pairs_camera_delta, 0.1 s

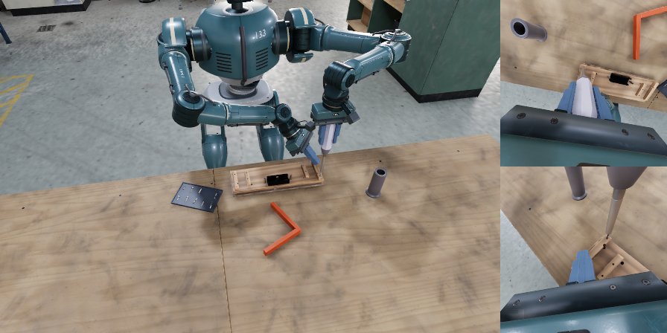R 226 -21 1103, 63 72 30, -43 64 -64, 0. L 233 -82 960, 2 72 69, -99 12 -10, 29. Base. Camera 819, -2 -71 -70

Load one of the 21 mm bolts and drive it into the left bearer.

R: position x=+0 y=+3 z=+3 rotation rx=+0.2 ry=-0.3 rz=+0.3 | L: position x=+0 y=+3 z=+3 rotation rx=+0.1 ry=+0.0 rz=+0.0 grip=-29 | base forward=+0 left=+0 turn_left=+0.0
